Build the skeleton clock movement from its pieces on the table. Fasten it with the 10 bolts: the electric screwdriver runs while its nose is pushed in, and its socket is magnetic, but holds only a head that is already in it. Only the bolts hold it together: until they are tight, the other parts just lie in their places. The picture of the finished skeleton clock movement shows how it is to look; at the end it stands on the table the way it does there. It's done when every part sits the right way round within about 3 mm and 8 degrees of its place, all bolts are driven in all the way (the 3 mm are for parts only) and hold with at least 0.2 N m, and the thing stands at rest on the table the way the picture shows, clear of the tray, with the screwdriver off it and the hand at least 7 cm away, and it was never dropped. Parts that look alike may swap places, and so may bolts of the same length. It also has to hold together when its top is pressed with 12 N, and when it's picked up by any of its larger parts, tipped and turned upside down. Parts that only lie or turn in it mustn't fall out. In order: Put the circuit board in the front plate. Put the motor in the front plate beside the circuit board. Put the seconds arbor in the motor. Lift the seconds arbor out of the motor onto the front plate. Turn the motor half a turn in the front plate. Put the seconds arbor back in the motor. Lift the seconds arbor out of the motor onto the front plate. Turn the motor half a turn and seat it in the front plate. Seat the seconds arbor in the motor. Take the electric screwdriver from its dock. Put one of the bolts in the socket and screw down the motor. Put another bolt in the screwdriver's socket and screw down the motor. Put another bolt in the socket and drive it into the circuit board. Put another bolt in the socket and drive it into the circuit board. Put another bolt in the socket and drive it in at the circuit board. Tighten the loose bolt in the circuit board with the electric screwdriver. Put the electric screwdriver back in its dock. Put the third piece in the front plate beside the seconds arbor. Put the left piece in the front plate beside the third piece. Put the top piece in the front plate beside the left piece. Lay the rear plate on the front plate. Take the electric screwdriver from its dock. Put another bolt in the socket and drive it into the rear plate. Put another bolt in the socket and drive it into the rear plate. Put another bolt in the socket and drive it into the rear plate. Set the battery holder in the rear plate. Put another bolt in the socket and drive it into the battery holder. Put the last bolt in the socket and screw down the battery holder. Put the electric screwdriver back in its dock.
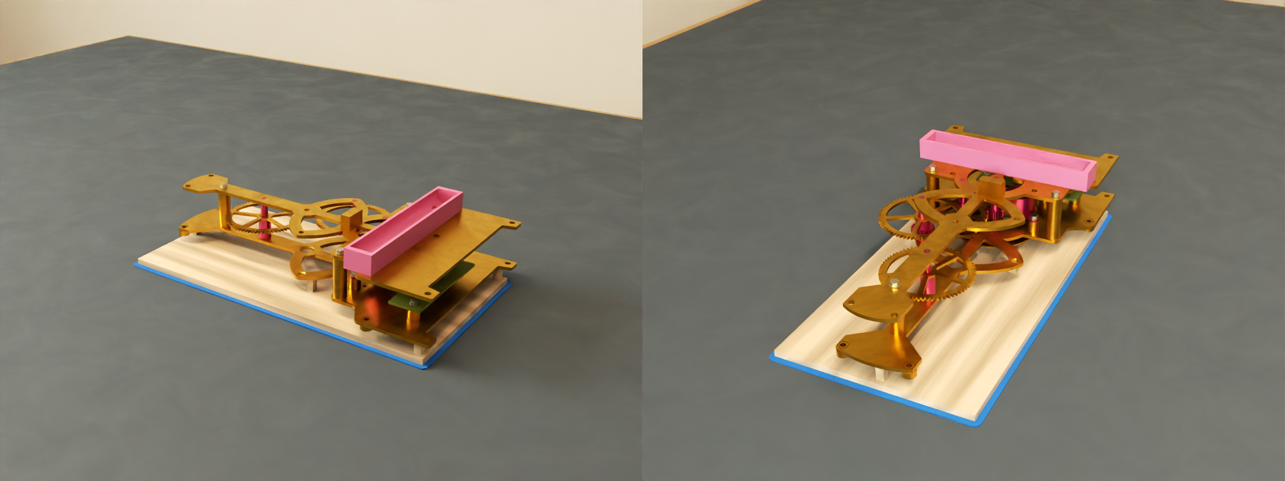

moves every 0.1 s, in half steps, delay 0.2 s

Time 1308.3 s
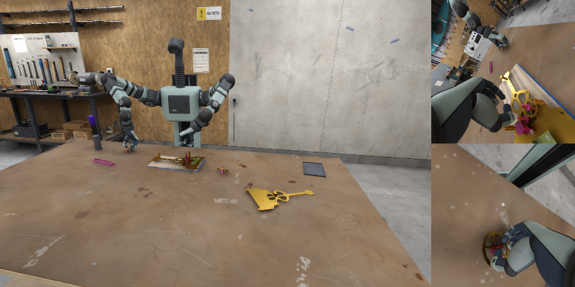C519 R369625576471584453558554561006t514526591i515553592m505537563r491534555e336528619 L460607536492599487599506486005t515473590i515447592m506464562r491466555e517528593

Rt500496500i501495500
Ri501495500
Ri501495499
Rt500503499i500498499m500500499
Rt501506498i500498498m500500497r500500498
